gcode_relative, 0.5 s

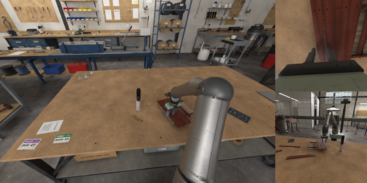R 558 -175 808, 0 0 -100, 27 -96 0, 39. Base. Camera 19 142 1457, 80 -7 -60, -9 -100 0

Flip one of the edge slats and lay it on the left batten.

G91 G1 X9.5 Y-2.0 Z36.2 A0.3 B-1.4 C0.0 S39.1
